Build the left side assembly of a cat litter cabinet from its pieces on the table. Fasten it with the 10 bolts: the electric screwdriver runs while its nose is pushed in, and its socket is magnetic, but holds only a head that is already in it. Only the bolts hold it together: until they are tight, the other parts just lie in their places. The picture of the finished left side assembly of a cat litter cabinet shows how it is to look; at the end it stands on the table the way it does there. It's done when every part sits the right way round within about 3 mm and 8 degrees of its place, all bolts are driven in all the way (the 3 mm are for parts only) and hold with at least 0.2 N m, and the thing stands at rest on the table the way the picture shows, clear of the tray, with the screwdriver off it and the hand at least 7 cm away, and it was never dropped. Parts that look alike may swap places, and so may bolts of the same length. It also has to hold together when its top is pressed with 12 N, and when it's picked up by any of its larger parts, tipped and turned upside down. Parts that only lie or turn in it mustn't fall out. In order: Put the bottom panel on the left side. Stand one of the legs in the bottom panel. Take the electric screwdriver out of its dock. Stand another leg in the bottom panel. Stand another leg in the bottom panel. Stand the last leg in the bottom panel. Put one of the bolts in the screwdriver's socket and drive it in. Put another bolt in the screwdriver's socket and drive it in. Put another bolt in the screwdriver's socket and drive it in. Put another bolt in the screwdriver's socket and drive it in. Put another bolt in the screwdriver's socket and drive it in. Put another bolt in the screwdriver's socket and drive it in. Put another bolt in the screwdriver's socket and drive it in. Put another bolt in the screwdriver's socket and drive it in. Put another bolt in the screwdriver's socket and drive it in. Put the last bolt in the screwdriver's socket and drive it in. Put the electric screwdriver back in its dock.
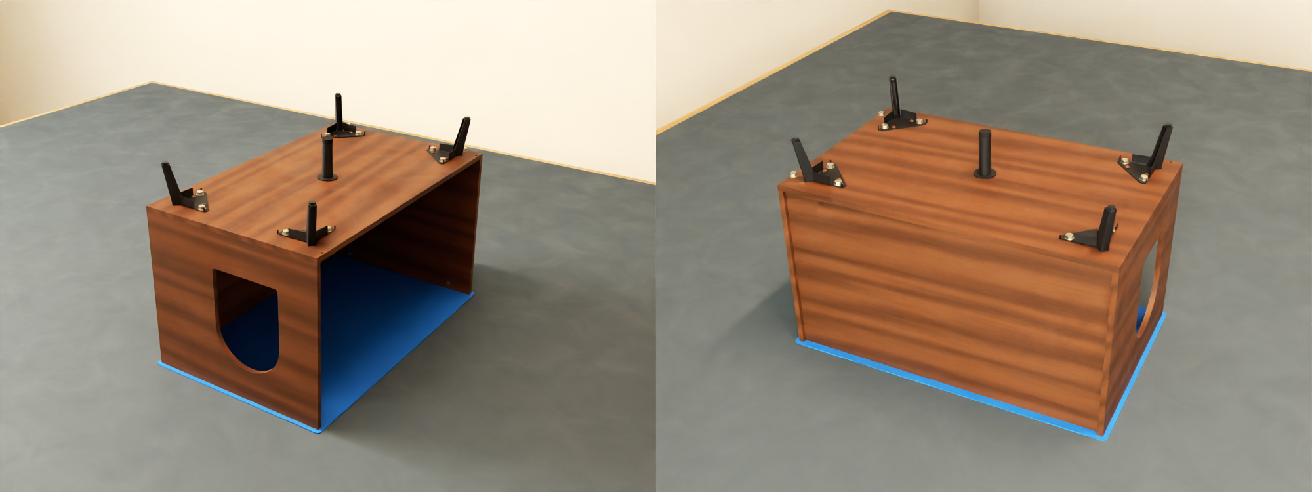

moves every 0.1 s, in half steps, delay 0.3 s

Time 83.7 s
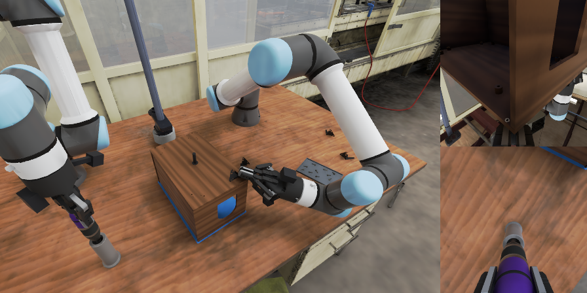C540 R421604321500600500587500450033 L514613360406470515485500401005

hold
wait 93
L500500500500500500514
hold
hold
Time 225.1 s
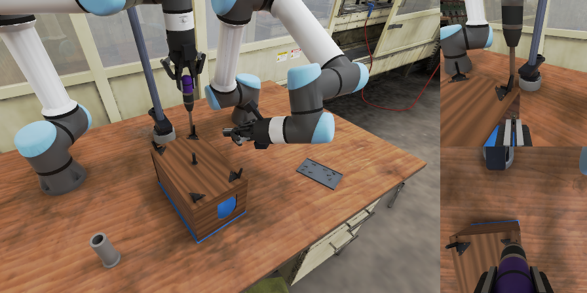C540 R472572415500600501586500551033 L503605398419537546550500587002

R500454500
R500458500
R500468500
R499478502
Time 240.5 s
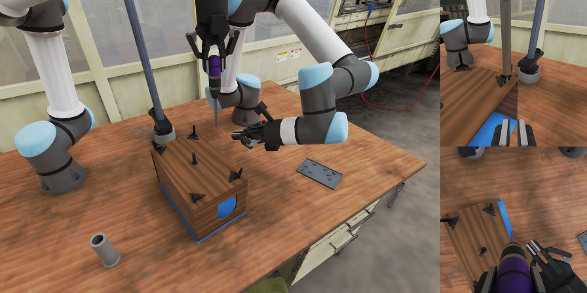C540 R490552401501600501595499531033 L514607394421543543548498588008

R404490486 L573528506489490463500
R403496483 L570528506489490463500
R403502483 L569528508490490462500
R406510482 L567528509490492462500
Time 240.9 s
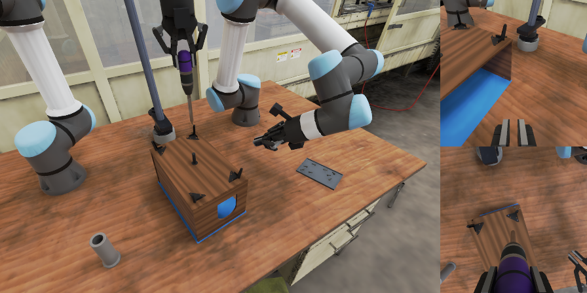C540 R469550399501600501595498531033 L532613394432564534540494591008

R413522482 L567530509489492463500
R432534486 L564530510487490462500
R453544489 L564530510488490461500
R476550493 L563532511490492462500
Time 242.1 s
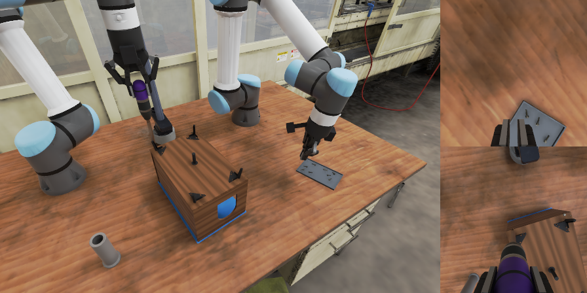C540 R443567394501600500595499531033 L574634399496600506514495599008

L536558510492494474500
L519548507
L508534502498498492500
L501516498
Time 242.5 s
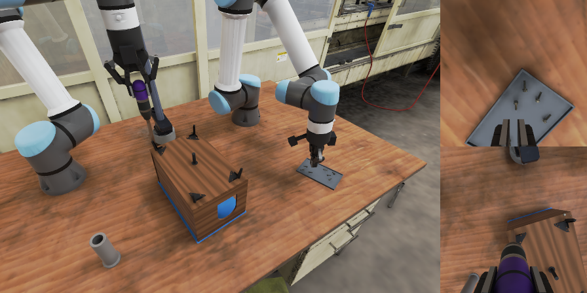C540 R442567394501600500595499531033 L585646401518598499508499600008

L498506499
hold
L499500502
hold
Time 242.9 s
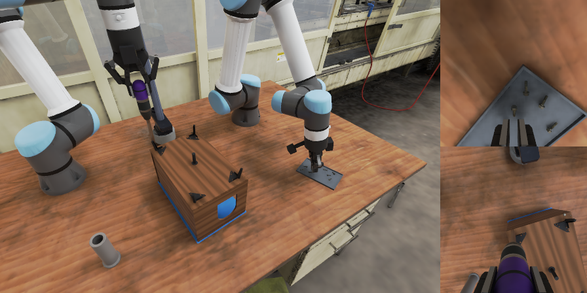C540 R442567394501600500595499531033 L586651402521598499507500600008

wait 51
R500502500 L500504500
R500506500 L500508500
R500510500 L500510500
R500508500 L502508501
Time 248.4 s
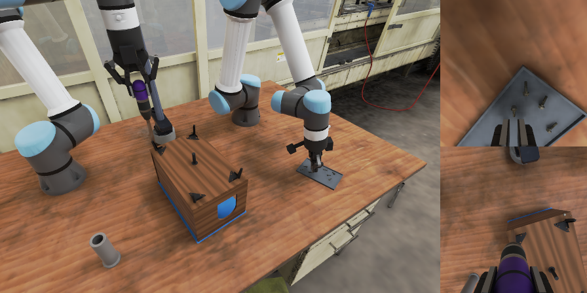C540 R442567394501600500595499531033 L586651402521598499507500600008

R500506500 L502508501
L500510500
R501502498
R501502498
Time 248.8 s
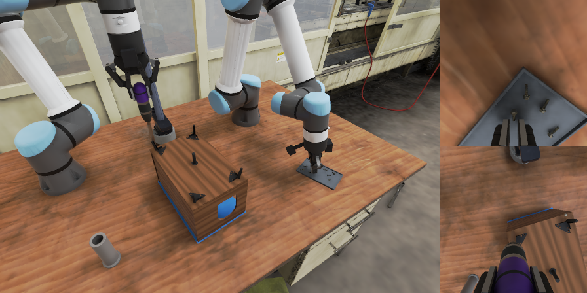C540 R443569394501600500595499531033 L586652402521598499507500600008

R500504500
R500502500
R500502500 L500502500
hold
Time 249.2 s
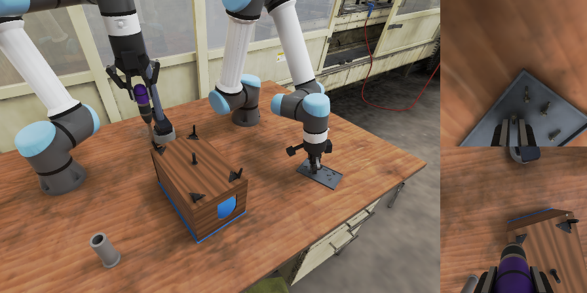C540 R443570394500600501595499531033 L586653402521598499507500600008

hold
hold
hold
hold
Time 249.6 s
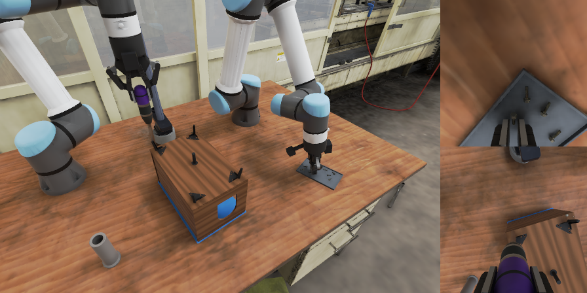C540 R443571394501600501595499531033 L586653402521598499507500600008

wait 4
L500502500500500500495
R500504500
R500508500 L500504500500500500493
R500510500 L500502500
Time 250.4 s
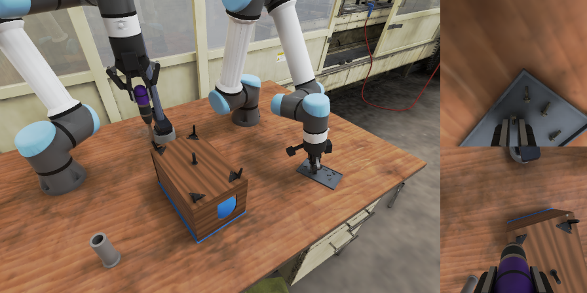C540 R443571394501600501595499531033 L586653402521598499507500600008

R500508500
hold
L500498500
L500488500
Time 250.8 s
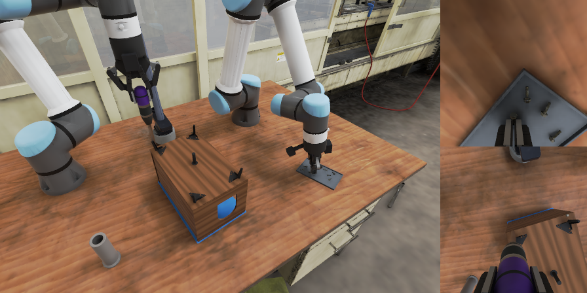C540 R443572394501600501595499531033 L586653402521598499507500600002

L502478501
L502474501
R500506500 L500478500
L500486500
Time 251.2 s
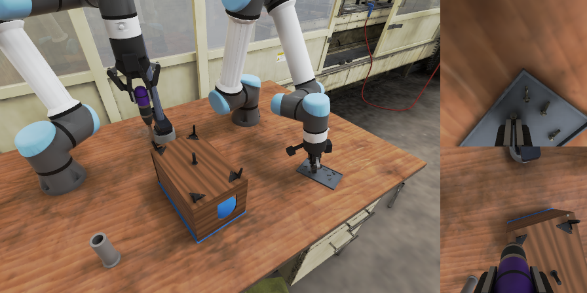C540 R443572394501600501595499531033 L586652402521598499507500600002

hold
L500500500
hold
hold
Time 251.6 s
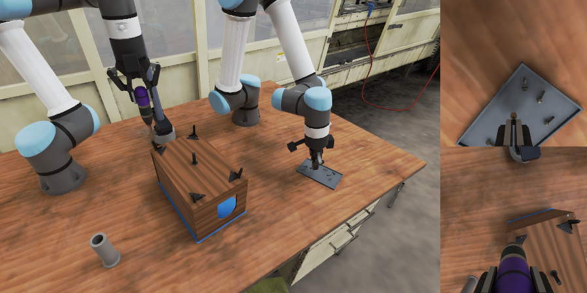C540 R443572394501600501595499531033 L586648402521598499507500600002

hold
hold
hold
hold
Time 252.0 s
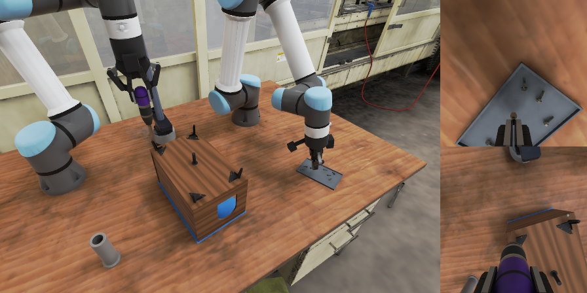C540 R443572394501600501595499531033 L586648402521598499507500600002

hold
hold
hold
hold
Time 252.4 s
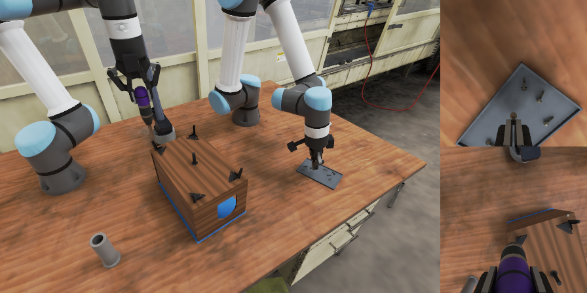C540 R443572394501600501595499531033 L586648402521598499507500600002

hold
hold
L498492499501500503500
L496478500
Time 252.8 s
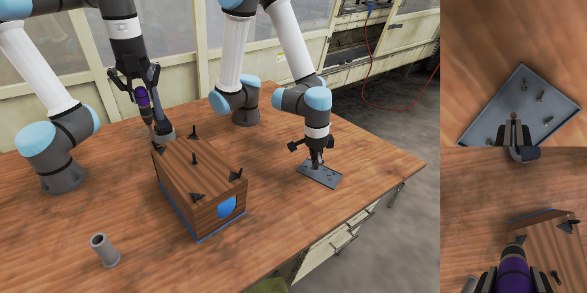C540 R443572394501600501595499531033 L586648402521598499507500600002

R500506500 L482460499499500509500
L462450498501500519500
L444446497501500526500
L430446496501498533500
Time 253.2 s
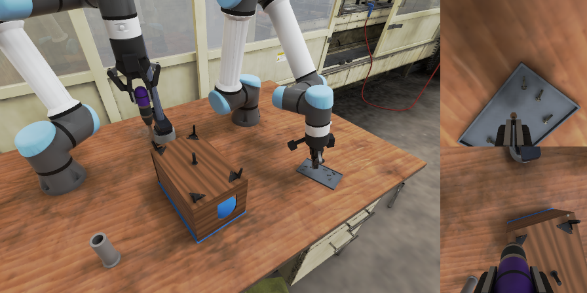C540 R443572394501600501595499531033 L585645402520598499507500600002

L425452498503498539500
L422456499502498540500
L420460498501498542500
R500506500 L421464496501498542500
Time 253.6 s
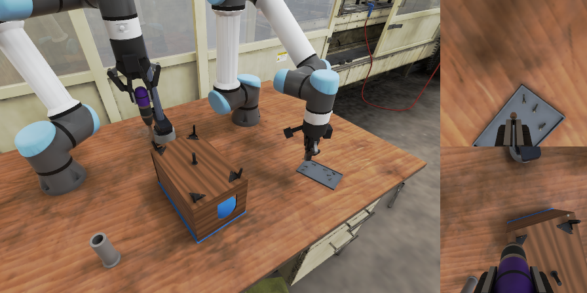C540 R443572394500600501595499531033 L572633401500600499506501600002

L423466497502500540500
L423464497502500540500
L421466496502498540500
L421468496502498540500
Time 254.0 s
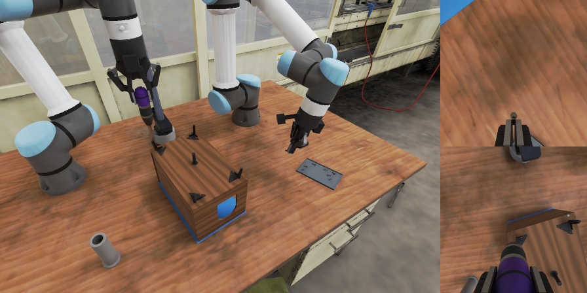C540 R443572394500600501595499531033 L555625401472596500504501600002

L422470499502498540500
R500506500 L422470499501498542500
L421470496501498542500
L424472495500498539500
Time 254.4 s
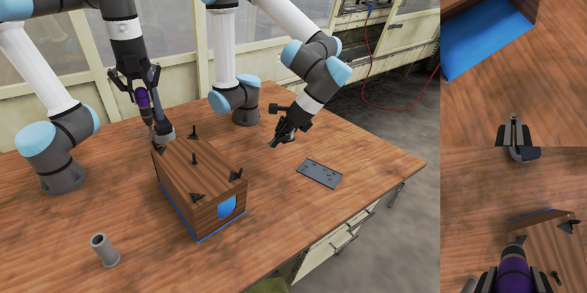C540 R443572394500600501595499531033 L538618401447585501503501600002

L423474497500498539500
L422474499502498540500
L429476498501500538500
R500506500 L438478499500500535500
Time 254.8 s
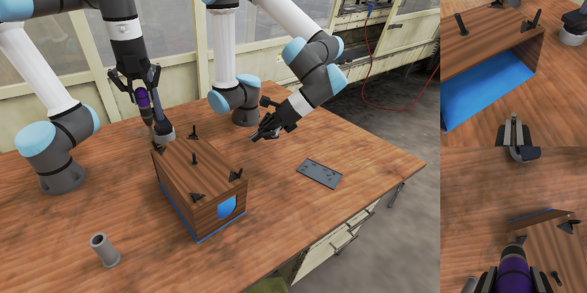C540 R443572394500600501595499531033 L521611400425566500501501600002

L452484500500498528500
L466490499501498522500
L480494498
L491498499501500505500
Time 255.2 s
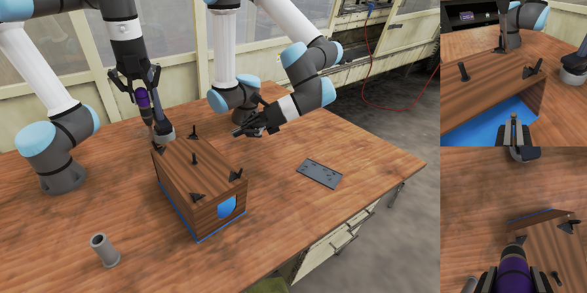C540 R443573394500600501595500531033 L507606400411545500500501600002

hold
R500506500 L500500500499500502500
hold
hold
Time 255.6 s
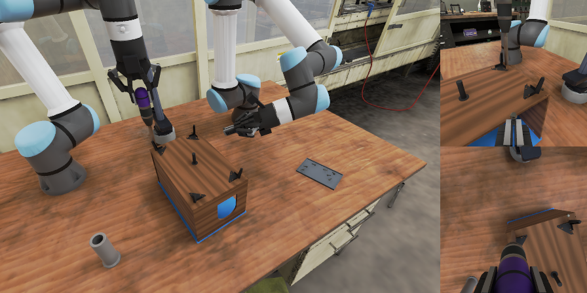C540 R443573394500600501595499531033 L503605400408539500500500600002

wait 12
R500500500
R499490502
R499478502
R500462500
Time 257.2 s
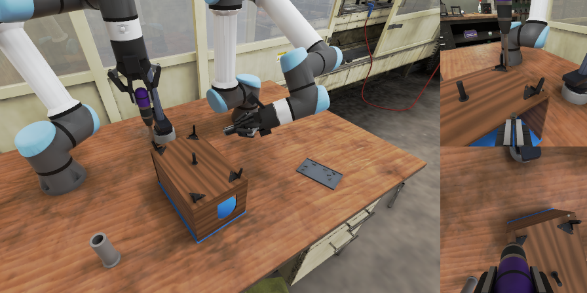C540 R443573394500600501595499531033 L503605400408538499500500600002

R500452500
R500454500
R500460500
R500468500
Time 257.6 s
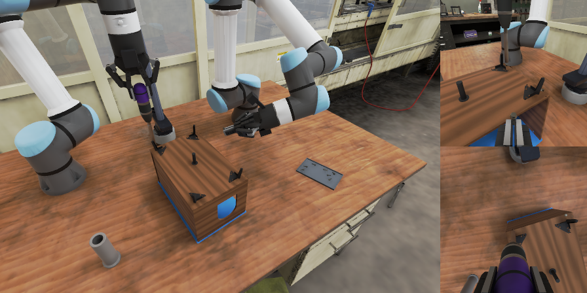C540 R443567394501600500595499531033 L503605400408538500500500600002

R498480499
hold
R500498500
hold
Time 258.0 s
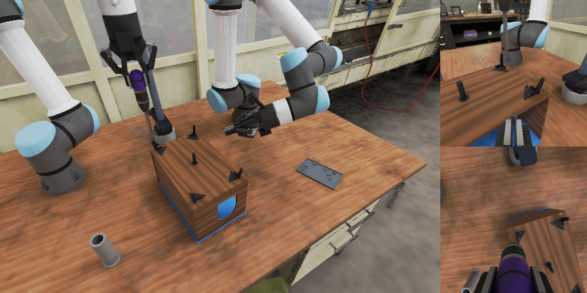C540 R443559394501600500595499531033 L503605400408538500500500600002

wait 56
R503490499
R509478501
R524468502500498500500
R544460505500494500500
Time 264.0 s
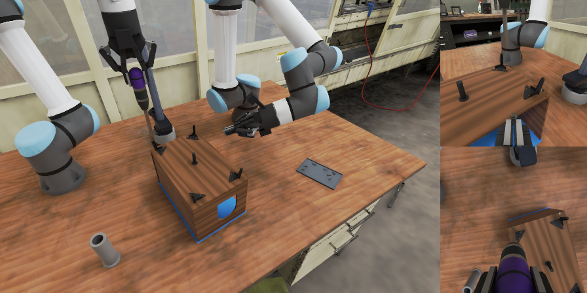C540 R443559394501600501595499531033 L503605400408538499500500600002

R563458507500492500500
R579462507500492500500
R590468509502490501500
R592472510502488501500
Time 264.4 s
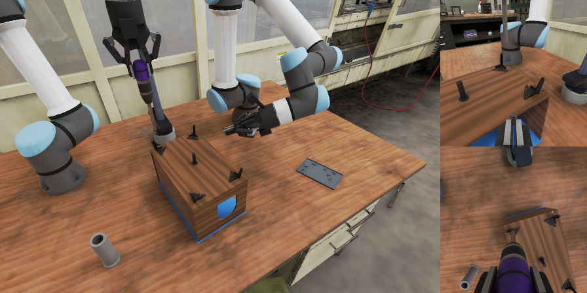C540 R449551395501600500594499534033 L503605400408538500500500600002

R593478511501488498500
R598484511501490498500
R599490509501490498500
R599496509500488500500
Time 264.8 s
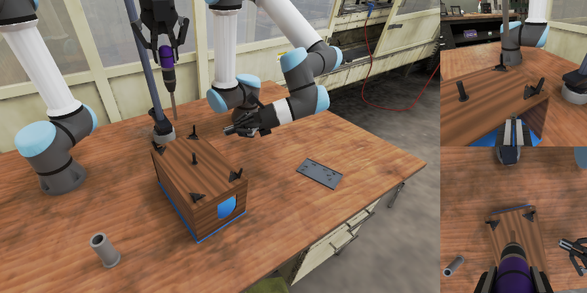C540 R469544397500600500591500541033 L503605400408538500500500600002

R589506510500488500500
R576518509501492498500
R552524507501494498500
R529526503
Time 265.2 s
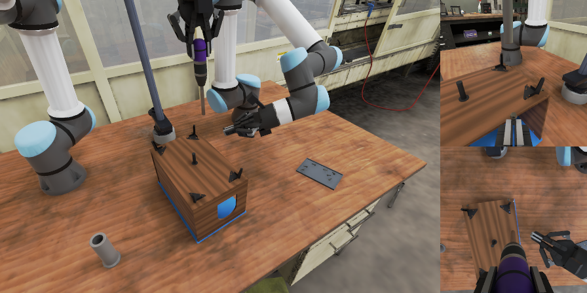C540 R490543399500600500587500549033 L503605400408538500500500600002

R510518499
R501508498
hold
hold
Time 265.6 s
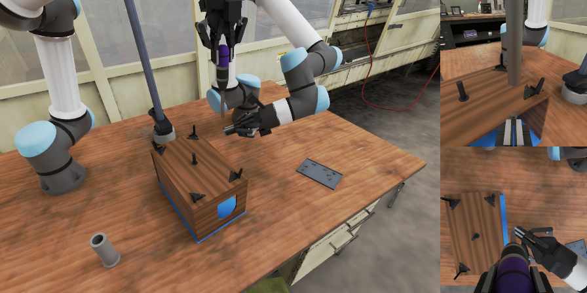C540 R500548400500600501585500552033 L503605400408538499500500600002

hold
hold
hold
hold
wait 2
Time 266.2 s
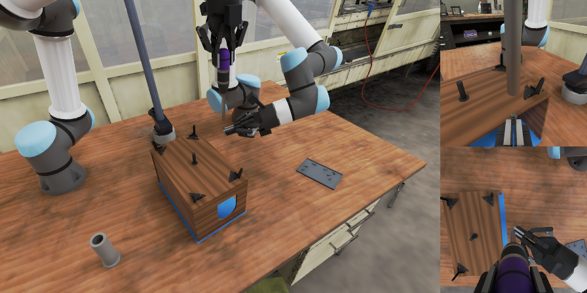C540 R500549400500600501585499552033 L503605400408538499500500600002

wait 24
R500502500
R500512500
R500518500
R500520500
R500520500
R500518500
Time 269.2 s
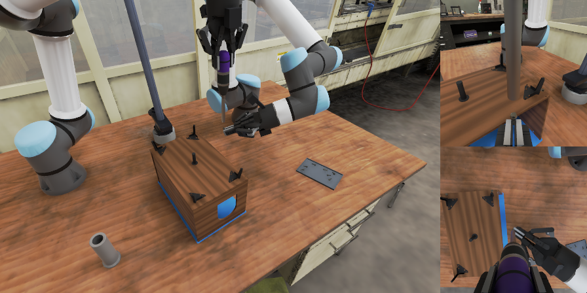C540 R500552400500600501585499552033 L503605400408538499500500600002

R500514500
R500508500
R500504500500496500500
R500500500500488500500
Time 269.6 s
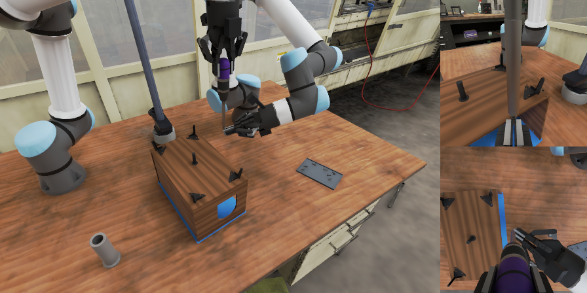C540 R500556400500600501585499552033 L503605400408538499500500600002

R500498500500494500500
R500496500500516500500
R500498500500518500500
R500498500500502500500
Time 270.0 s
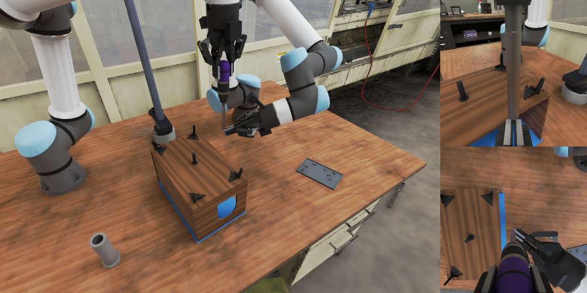C540 R500557400500600501583499556033 L503605400408538499500500600002

R500498500500492500500
hold
R500498500500498500500
hold
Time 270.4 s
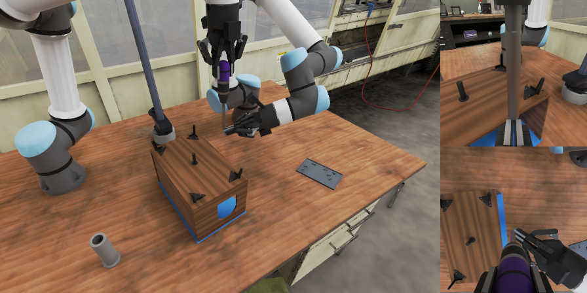C540 R500557400501600500586499552033 L503605400408538500500500600002

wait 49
L500500500500500500514
L500500500500500500506
hold
hold
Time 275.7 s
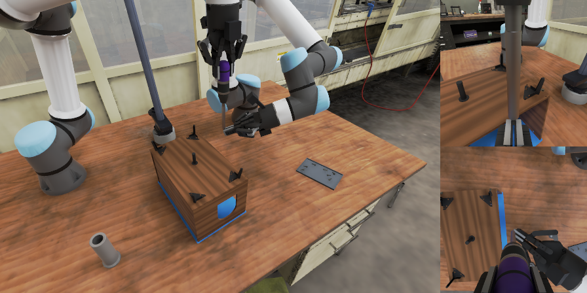C540 R500557400500600501585499552033 L503605400408538499500500600002

R498498499 L503500499
R487490499 L514500499
R471482497 L532502500501498498497
R450476494 L550506501506492497500
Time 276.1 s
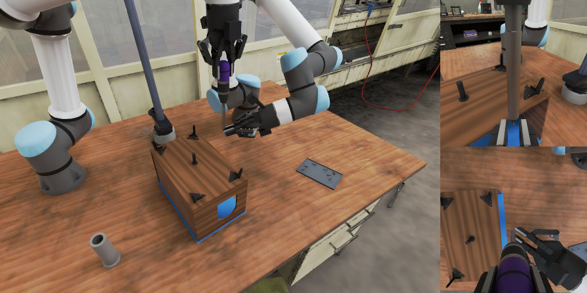C540 R500557400500600501585499552033 L503605400408538500500500600012

R431476487 L561508503515486495500
R414478480 L561510503518478492500
R406484475 L557514505522474490500
R402488470 L554516506523474488500
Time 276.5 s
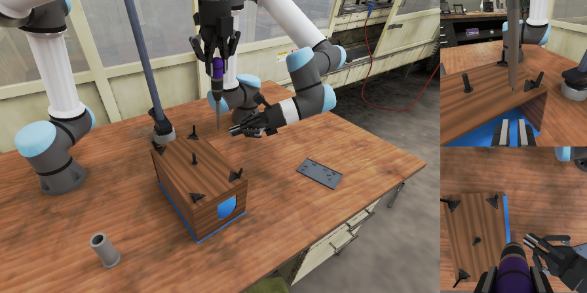C540 R492553399501600501585499552033 L512606400408540497495497600008

R401494468 L552516507523472488500
R401500468 L547516507523472488500
R402508470 L544516507523472488500
R416524474 L544516507523472488500
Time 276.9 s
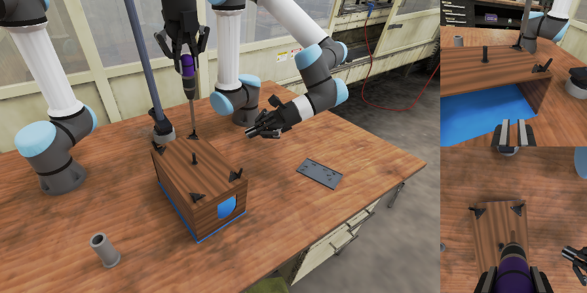C540 R471551393501600501585499552033 L524609401413547487476482595008

R436538479 L543516506523472488500
R466550487 L543516506523472488500
R489552496 L542516508523472488500
R500546500 L540516507524472486500
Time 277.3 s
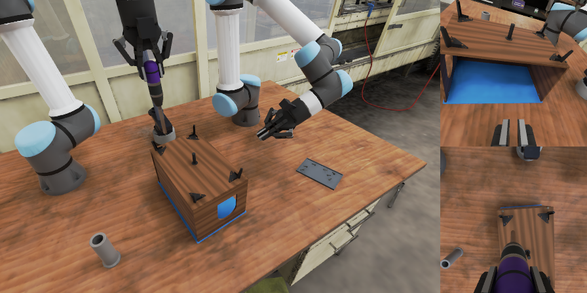C540 R452555387501600501585499552033 L534612402421557478455469584008

R502532501 L540516507526472487500
R500516500 L540518507525472489500
L540518507523472488500
L539518509521472487500
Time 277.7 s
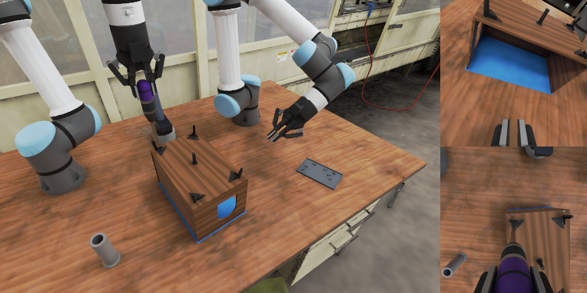C540 R449566386500600501585500552033 L543616404431567474436460566008

L539518509523472488500
L537518508523472488500
L537518508523474488500
L537520508523474488500
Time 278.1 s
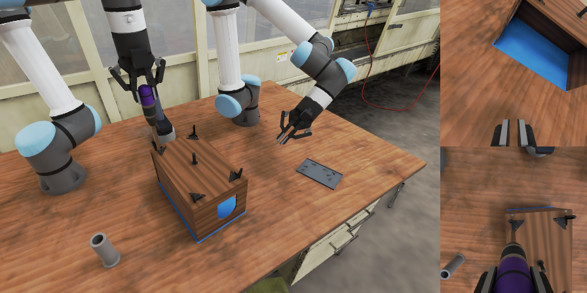C540 R449567386501600500585499552033 L552620406442577473421456543008

L539520509523472488500
L537520508523472488500
L537520508523472488500
L537520508523472488500
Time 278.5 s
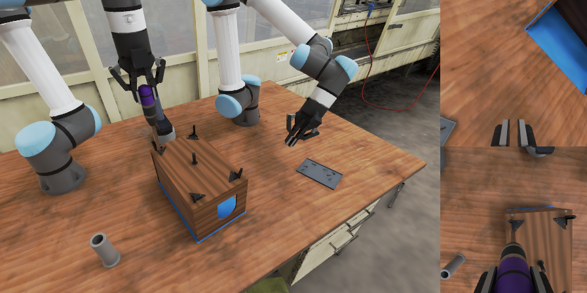C540 R449567386500600500585499552033 L561624407454585477412457519008

L534522509523472488500
L534524509523472488500
L536524510523474488500
L536524510523474488500
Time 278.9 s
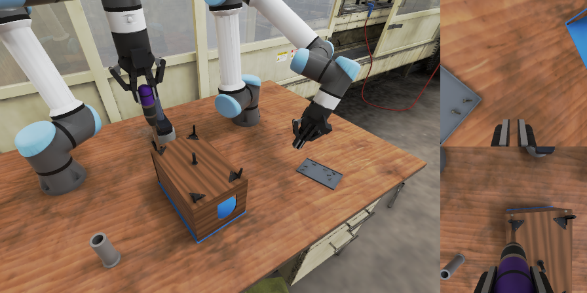C540 R449567386500600500585499552033 L569629409465592484407463492008

L534524509523472488500
L534526509523472488500
L534528509523472488500
L533532508523474488500
